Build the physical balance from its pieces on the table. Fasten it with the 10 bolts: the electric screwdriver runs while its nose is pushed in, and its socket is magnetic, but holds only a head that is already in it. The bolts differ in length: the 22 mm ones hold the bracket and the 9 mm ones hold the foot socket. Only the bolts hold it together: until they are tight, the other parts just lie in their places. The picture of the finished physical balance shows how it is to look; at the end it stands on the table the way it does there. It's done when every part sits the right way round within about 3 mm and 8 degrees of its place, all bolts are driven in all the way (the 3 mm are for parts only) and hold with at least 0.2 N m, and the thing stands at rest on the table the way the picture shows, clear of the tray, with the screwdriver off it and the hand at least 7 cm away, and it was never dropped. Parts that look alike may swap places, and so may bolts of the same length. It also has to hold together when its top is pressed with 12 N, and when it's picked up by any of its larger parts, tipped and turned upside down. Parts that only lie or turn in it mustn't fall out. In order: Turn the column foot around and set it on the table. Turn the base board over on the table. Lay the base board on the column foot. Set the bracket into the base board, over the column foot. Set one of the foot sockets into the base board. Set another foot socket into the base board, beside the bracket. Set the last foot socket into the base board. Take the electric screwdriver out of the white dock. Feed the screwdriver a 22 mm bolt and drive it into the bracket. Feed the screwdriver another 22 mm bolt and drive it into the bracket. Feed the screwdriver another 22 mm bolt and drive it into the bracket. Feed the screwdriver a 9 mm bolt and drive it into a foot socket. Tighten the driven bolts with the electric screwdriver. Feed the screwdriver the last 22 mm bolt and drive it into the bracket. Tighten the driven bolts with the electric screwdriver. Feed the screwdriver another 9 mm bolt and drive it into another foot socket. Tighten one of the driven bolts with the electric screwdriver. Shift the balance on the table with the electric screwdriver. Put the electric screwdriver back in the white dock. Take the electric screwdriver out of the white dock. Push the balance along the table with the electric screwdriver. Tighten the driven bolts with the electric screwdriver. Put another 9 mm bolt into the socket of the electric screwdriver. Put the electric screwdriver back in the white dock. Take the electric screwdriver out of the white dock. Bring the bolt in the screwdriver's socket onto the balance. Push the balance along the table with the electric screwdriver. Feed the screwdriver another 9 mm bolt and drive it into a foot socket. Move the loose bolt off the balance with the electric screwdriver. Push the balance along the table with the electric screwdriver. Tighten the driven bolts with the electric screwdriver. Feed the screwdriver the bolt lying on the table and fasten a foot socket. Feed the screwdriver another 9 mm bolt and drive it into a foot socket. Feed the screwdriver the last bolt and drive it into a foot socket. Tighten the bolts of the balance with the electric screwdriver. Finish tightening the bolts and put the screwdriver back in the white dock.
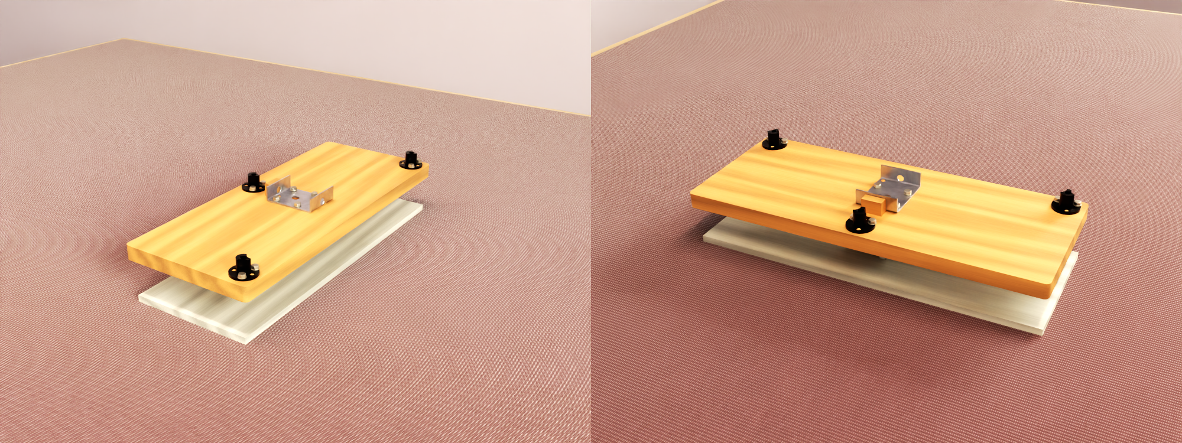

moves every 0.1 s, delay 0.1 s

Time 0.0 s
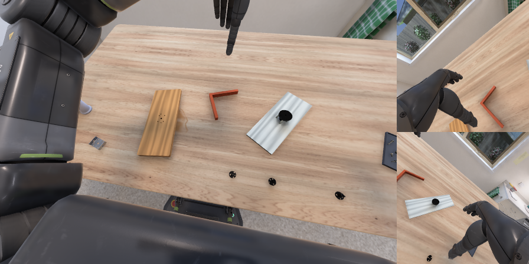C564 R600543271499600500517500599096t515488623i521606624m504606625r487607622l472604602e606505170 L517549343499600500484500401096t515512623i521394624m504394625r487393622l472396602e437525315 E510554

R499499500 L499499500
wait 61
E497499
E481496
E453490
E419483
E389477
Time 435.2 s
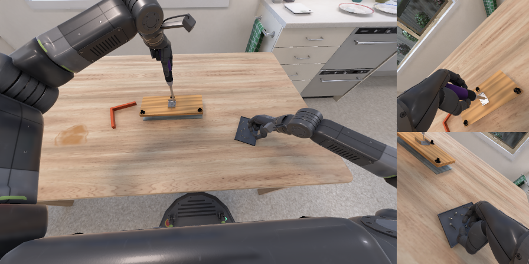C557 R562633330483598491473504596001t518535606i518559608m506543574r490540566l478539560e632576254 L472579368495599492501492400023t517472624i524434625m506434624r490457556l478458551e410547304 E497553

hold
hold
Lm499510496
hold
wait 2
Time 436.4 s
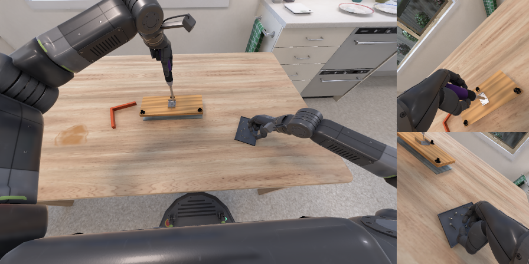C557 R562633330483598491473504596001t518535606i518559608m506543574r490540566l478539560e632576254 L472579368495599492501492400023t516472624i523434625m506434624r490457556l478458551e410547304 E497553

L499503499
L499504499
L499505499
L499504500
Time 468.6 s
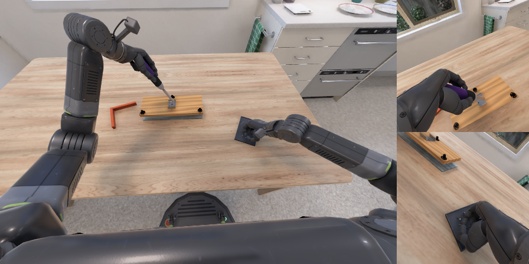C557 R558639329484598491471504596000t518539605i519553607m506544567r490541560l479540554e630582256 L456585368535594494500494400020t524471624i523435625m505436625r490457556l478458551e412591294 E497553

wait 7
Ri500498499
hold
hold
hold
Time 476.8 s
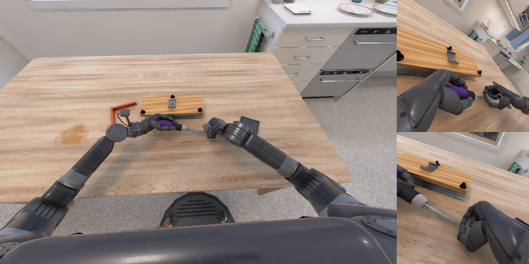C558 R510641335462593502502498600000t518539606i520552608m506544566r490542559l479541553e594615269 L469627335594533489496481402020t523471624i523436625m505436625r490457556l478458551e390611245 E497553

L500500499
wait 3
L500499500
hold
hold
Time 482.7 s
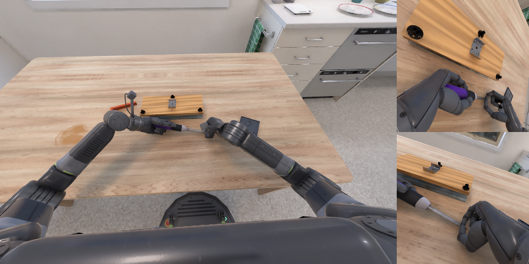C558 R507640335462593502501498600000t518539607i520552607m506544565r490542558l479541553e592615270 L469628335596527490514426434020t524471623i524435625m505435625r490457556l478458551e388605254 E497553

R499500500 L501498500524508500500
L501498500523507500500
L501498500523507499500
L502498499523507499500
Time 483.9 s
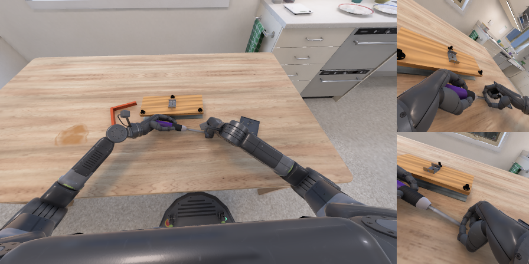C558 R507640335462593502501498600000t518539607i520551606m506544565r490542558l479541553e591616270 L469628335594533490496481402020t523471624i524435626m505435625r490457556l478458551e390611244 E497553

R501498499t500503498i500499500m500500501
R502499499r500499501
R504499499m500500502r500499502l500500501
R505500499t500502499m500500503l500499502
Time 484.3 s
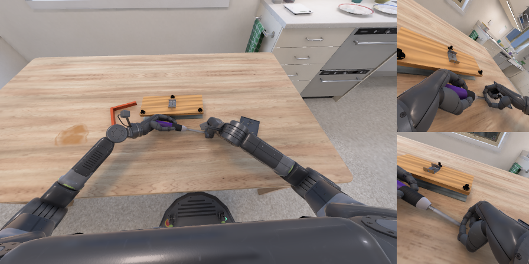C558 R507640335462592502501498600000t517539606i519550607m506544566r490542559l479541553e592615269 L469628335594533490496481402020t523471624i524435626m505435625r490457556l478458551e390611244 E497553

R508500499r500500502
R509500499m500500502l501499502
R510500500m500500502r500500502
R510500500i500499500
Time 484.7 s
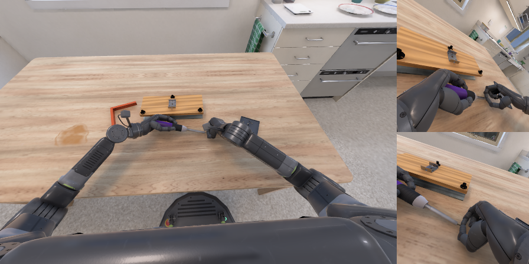C558 R510640335462593502502498600000t517540606i519551607m507544568r490541561l478540555e594615268 L469628335594533490496481402020t523471624i524435626m505435625r490457556l478458551e390611244 E497553

R508500500i500500501
R506500500i500499500m500500501
R504500500i500499500l500500501
Rr500499501
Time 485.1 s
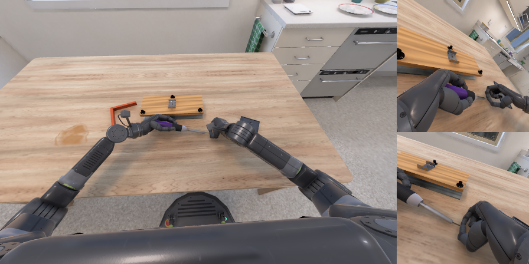C557 R517642337462592503503498600000t517540606i519551608m507544570r490541562l479539556e599615268 L472629337594533488495481402020t523471624i524436626m505435625r490457556l478458551e392612248 E497553

R501499499
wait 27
Li498514495
hold
Lm501509497
hold
hold
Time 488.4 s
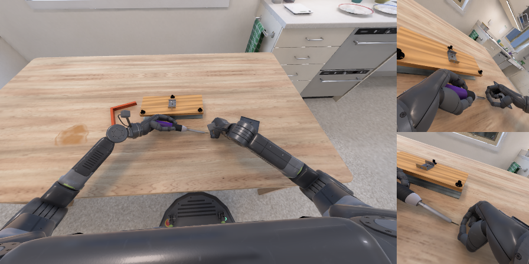C557 R517642337462593503503498600000t517540606i519551608m507544570r490540563l479539557e599615267 L472629337594533488495481402020t523471624i524436625m505435625r490457556l478458551e392612248 E497553

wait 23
Lt499475490m500509496
hold
hold
hold
hold
hold
hold
hold
hold
hold
hold
hold
hold
hold
Li498513496
hold
hold
hold
hold
hold
hold
hold
hold
hold
hold
hold
Lt500475491
hold
hold
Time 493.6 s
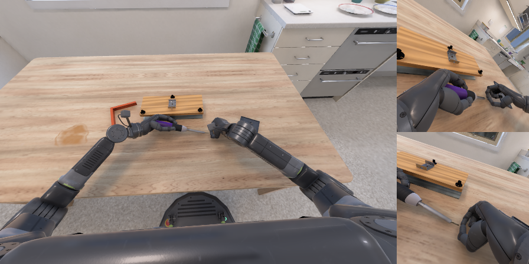C557 R517642337462593503503498600000t517540606i519551608m507544570r490540563l479539557e599615267 L472629337594533488495481402020t524471624i524436625m506435625r490457556l478458551e392612248 E497553

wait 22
R501498500 L501497500
R502496499m500500501 L501494500
R503491499t501500500i500501500m500500502r500500501l500500501 L501489500500500501500
R505488499t500499500i499504500r500500502l500500502 L500483501500500503500
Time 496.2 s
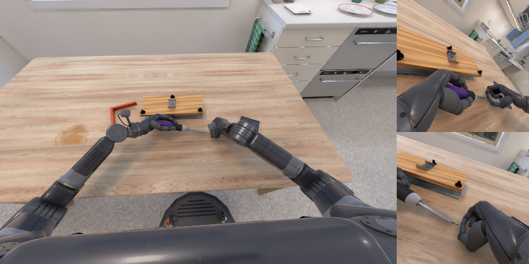C558 R514640335462593502501498600000t517540606i519551608m507544571r490540563l479539557e597613267 L469627335594533490496481402020t524471624i524436625m506435625r490457556l478458551e390611245 E497553

R510485501500500499500t500495500i499508500m499500502r500500502 L500474503501501506500
R517483502500500498500m499500502r500500502e513487505 L500466505501501509500
R526483504499501496500t500497500 L500457507501501512500
R535484505499501494500m500500501 L499452507501500515500
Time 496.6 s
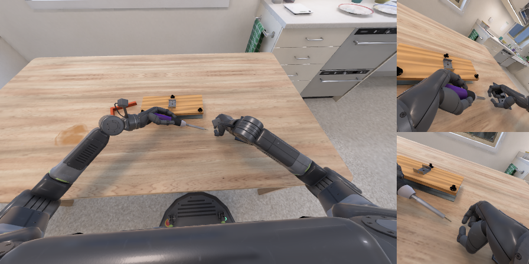C558 R519634336464593502502498600000t517536606i518558608m506544574r490540566l479539559e600610268 L469617337590542489497481402020t524471624i524436625m506435625r490457556l478458551e387606249 E497553

R542487505499500492500 L499450508501500516500
R547490506500500491500 L500451509502501516500
R551492507499501491500 L500451512502501518500
R553492508499501491500e528470491 L499454516502501520500
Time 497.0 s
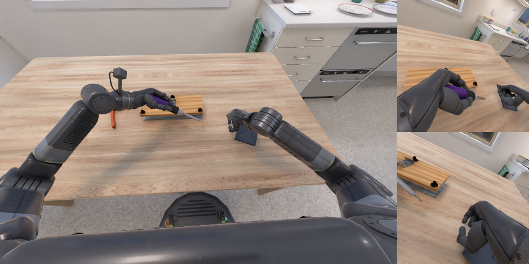C557 R540631340475597502504499600001t517535606i518559608m506544574r490540566l479539559e612603268 L472599343578561489499483402020t524471624i524436625m506435625r490457556l478458551e386597266 E497553

R554492507499501490500 L497458521502501522500
R553493505499501490500 L495463525502501525500
R551494505499501491500 L494469529502501527500
R549495506500500491500 L494474532503501528500
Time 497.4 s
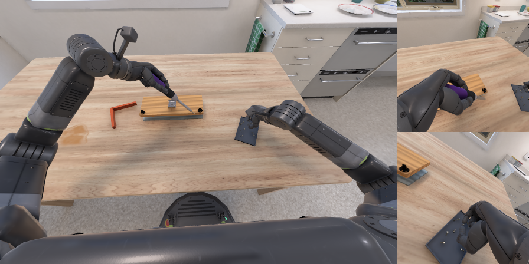C557 R562629342487599501505500600001t517535606i518559608m506544574r490540566l479539559e623591264 L469585352554583490503485401020t524471624i524436625m506435625r490457556l478458551e392583284 E497553

R544496505500500492500 L495480533503502529500
R535496504500501493500 L497485531503502529500
R523496502 L497491528503501526500
R514497501500500497500 L497496524503500522500t499475491
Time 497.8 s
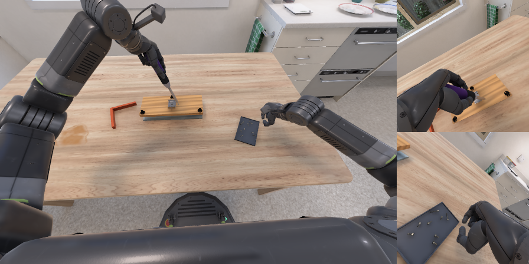C557 R578628344497600500506500600001t517535606i518559608m506544574r490540566l479539559e628583259 L466578365518598492506490401020t524471624i524436625m506435625r490457556l478458551e403567299 E497553

R506498499 L497503518502500516500
R501498499 L497507512501501511500
L498508506501501506500
L498507502e500500500
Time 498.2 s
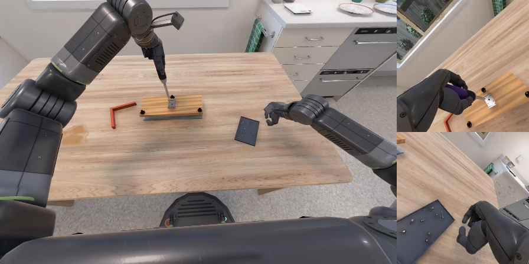C557 R581627345499600500506500600001t517535606i518559608m506544574r490540566l479539559e629581258 L464580373496600493507494400020t524471624i524436625m506435625r490457556l478458551e411561304 E497553

L500505499
L499502499
hold
hold
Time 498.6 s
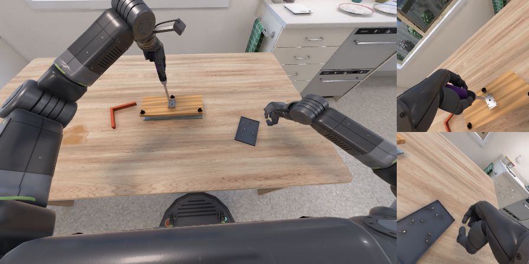C557 R581627345499600500506500600001t517535606i518559608m506544574r490540566l479539559e629581258 L464583373496600494507494400020t524471624i524436625m506435625r490457556l478458551e411561304 E497553

hold
Lt498475491
hold
hold
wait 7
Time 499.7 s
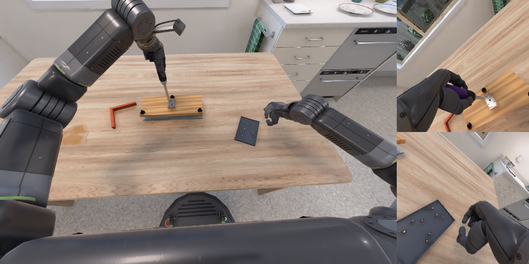C557 R581627345499600500506500600001t517535606i518559608m506544574r490540566l479539559e629581258 L464583373496600494507494400020t524471624i524436625m506435625r490457556l478458551e411561304 E497553

hold
hold
hold
hold
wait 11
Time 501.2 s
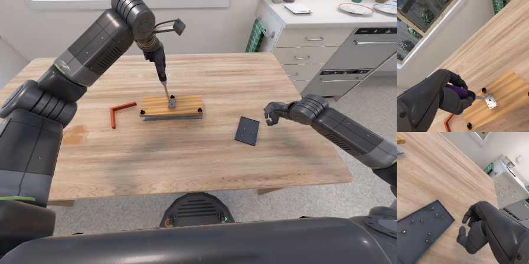C557 R581627345499600500506500600001t517535606i518559608m506544574r490540566l479539559e629581258 L464583373496600494507494400020t524471624i524436625m506435625r490457556l478458551e411561304 E497553

hold
L499499499m499509497
L499500499
L498501500m500509497
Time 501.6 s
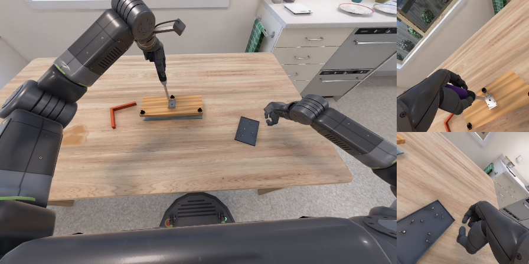C557 R581627345499600500506500600001t517535606i518559608m506544574r490540566l479539559e629581258 L464583373496600494507494400020t524471624i523436625m505435625r490457556l478458551e411561304 E497553

L497501500
L497500500t497475491
hold
hold
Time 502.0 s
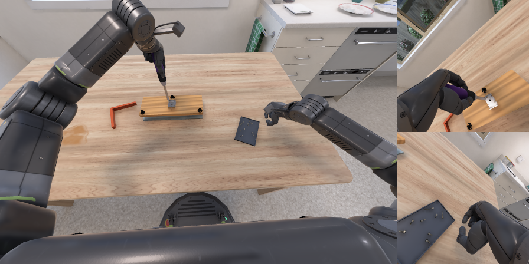C557 R581627345499600500506500600001t517535606i518559608m506544574r490540566l479539559e629581258 L464584373496600494507494400020t524471624i523436625m506435625r490457556l478458551e410562303 E497553

hold
Lt498475490
hold
hold
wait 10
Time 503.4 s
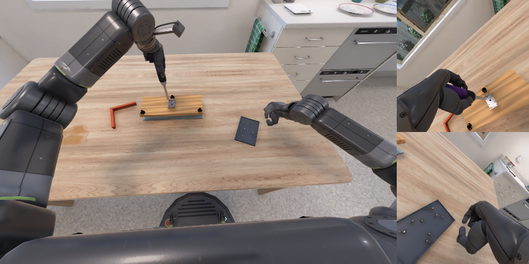C557 R581627345499600500506500600001t517535606i518559608m506544574r490540566l479539559e629581258 L464584374496600494507494400020t524471624i523436625m506435625r490457556l478458551e410562303 E497553

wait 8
Lt497475491
hold
hold
L500498499
L501498499
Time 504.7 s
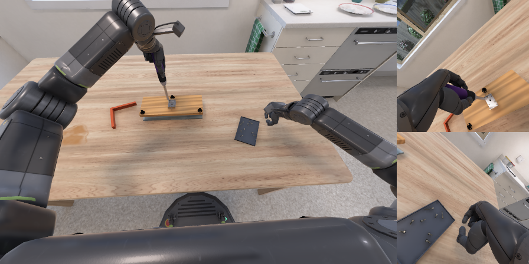C557 R581627345499600500506500600001t517535606i518559608m506544574r490540566l479539559e629581258 L464584374496600494507494400020t523471624i523436625m506435625r490457556l478458551e410562303 E497553

hold
hold
hold
hold
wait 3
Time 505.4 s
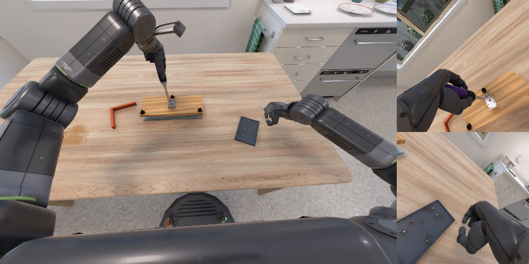C557 R581627345499600500506500600001t517535606i518559608m506544574r490540566l479539559e629581258 L464584374496600494507494400020t523471624i523436625m506435625r490457556l478458551e411562304 E497553

hold
hold
hold
hold
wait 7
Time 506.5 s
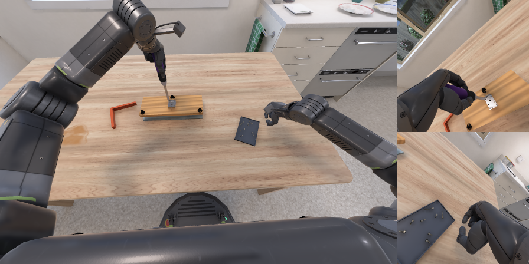C557 R581627345499600500506500600001t517535606i518559608m506544574r490540566l479539559e629581258 L464584374496600494507494400020t523471624i523436625m506435625r490457556l478458551e411562304 E497553

hold
hold
hold
hold
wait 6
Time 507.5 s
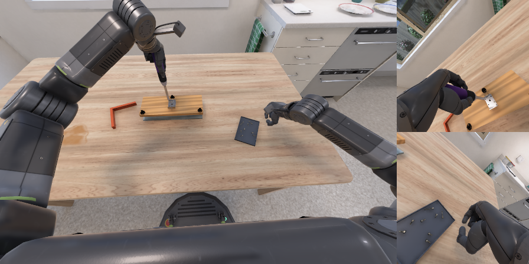C557 R581627345499600500506500600001t517535606i518559608m506544574r490540566l479539559e629581258 L464584374496600494507494400020t523471624i523436625m506435625r490457556l478458551e411562304 E497553

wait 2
L498499498
L498500498
L499501498
L499501499
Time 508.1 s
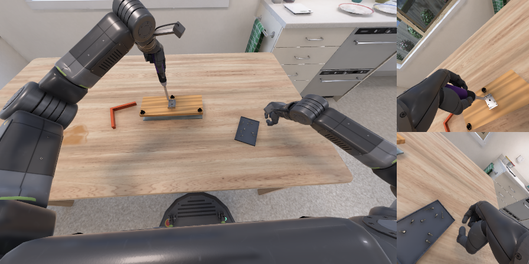C557 R581627345499600500506500600001t517535606i518559608m506544574r490540566l479539559e629581258 L464584373496600494507494400020t523471624i523436625m506435625r490457556l478458551e410562303 E497553

L499501499
L499501499i499512496
hold
hold
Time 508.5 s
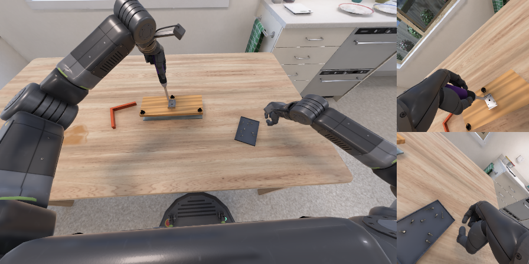C557 R581627345499600500506500600001t517535606i518559608m506544574r490540566l479539559e629581258 L464586373496600494507494400020t523471624i524436625m506435625r490457556l478458551e410563303 E497553

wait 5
L499499498t498475490
L499501498
L499502499
L499503499
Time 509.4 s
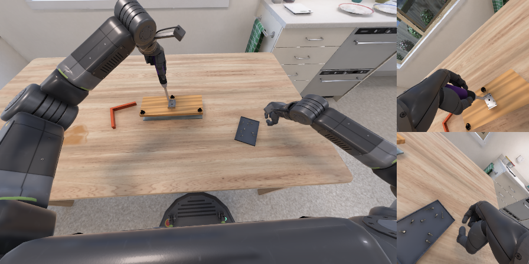C557 R581627345499600500506500600001t517535606i518559608m506544574r490540566l479539559e629581258 L464586373496600494507494400020t524471624i524436625m506435625r490457556l478458551e410563303 E497553

L499503499
L499504499
L499503499
hold
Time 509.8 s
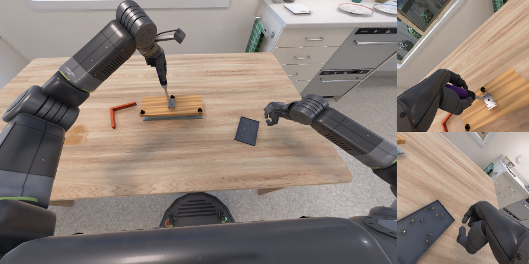C557 R581627345499600500506500600001t517535606i518559608m506544574r490540566l479539559e629581258 L464588373496600494507495400020t524471624i524436625m506435625r490457556l478458551e410564303 E497553

L499503499
L499498500
hold
L499499499
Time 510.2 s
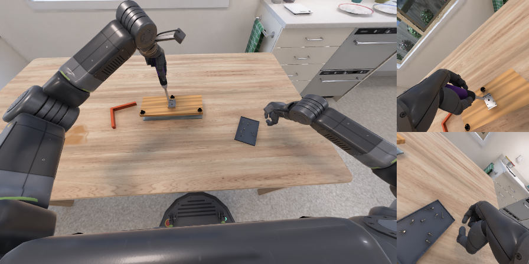C557 R581627345499600500506500600001t517535606i518559608m506544574r490540566l479539559e629581258 L464588374496600494507494400020t524471624i524436625m506435625r490457556l478458551e410564303 E497553

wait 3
L499500499t498480493i498510497m500508497
L499499499t499492498i499504499m500503499
Lt500501500i500499500m500499500
L501498499499499502500t500501500i500499500m500499500
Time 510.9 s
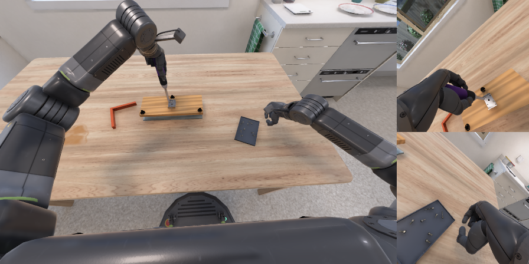C557 R581627345499600500506500600001t517535606i518559608m506544574r490540566l479539559e629581258 L464588374496600494507494400021t524471624i524435625m506435625r490457556l478458551e410564303 E497553

L502497499498499503500t500501500i500498500m500498500
L502497500498500502500t499502500i500498500m500498500
L501498500499500501500t498504500i500496500m500495500r500500501l500500501
Lt494504500m500496500r500501502l501502503
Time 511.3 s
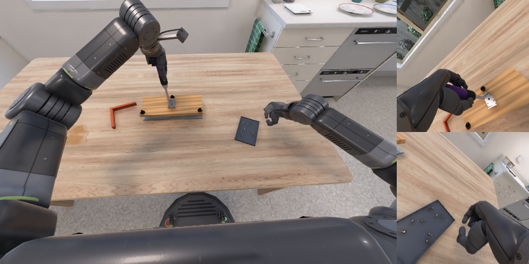C557 R581627345499600500506500600001t517535606i518559608m506544574r490540566l479539559e629581258 L464587373493599492508492401026t524474624i524433626m506432625r490457556l478458551e412563304 E497553

L499500499t492504501m500498500r500502508l500501503
Lt491502501i499499500r500502506l501502505
L499501499t493501500r500501505l500501503
L499501499t495500500r500500505
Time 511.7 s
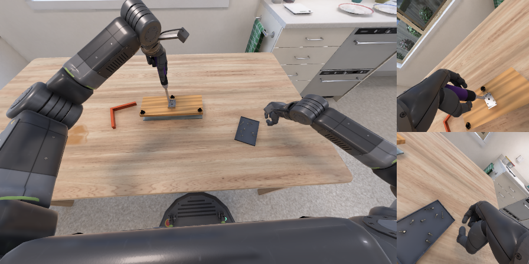C557 R581627345499600500506500600001t517535606i518559608m506544574r490540566l479539559e629581258 L465587374493599492508492401034t516479625i524429626m506429626r490459562l478460555e412563304 E497553

Ll500500502
Lt499499500r500500505
hold
Lt501498500r501500502l501500502
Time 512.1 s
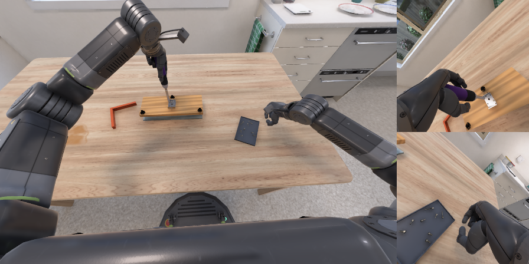C557 R581627345499600500506500600001t517535606i518559608m506544574r490540566l479539559e629581258 L465588374493599492508492401035t511479625i523429626m506429626r490460567l478461558e412563305 E497553

Lt502498500r500500499
Lr500500498
Lt502499500r500500498
L499501499r500500498
Lt502499499i500501500
L499501498t502498499
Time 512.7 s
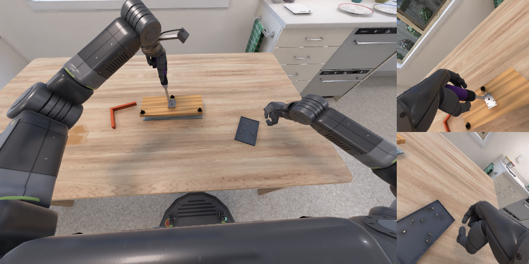C557 R581627345499600500506500600001t517535606i518559608m506544574r490540566l479539559e629581258 L465588374493599492508492401033t514477625i523429626m506429626r490460567l479461560e412563304 E497553

Lt501499500i500505500m500504500
Lt500501501i500506500m500505500
L499500498i500506500m500505500
Lt500501500i500501500m500505500
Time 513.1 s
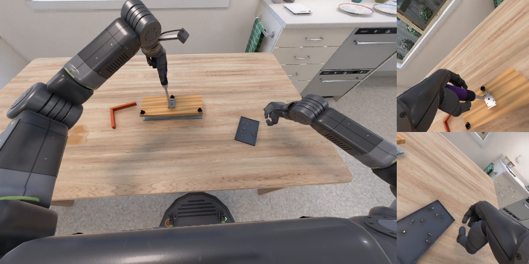C557 R581627345499600500506500600001t517535606i518559608m506544574r490540566l479539559e629581258 L465588374493599492508492401029t515477625i524433626m506433626r490460567l479461560e412563304 E497553

L499501498t500496499i500503499m500502499
Lt501486497i499508498m500505498r500500498l500500498
Lt502477494i498512496m500510495r500500497
Lt502476492i498515495m500513494r500500497l500500497
